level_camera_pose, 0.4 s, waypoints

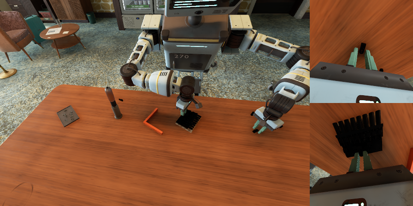R 132 674 522, 0 100 0, -61 0 -79, 12. L 520 704 415, 0 100 -1, -40 0 92, 22. Base. Camera 717, -4 74 67, 100 5 0
R533668381500600500439500421012 L630676354500600499460500592022 B500500500

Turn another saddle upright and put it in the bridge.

R533670381500600500439500421009 L630676354499600499460500592023
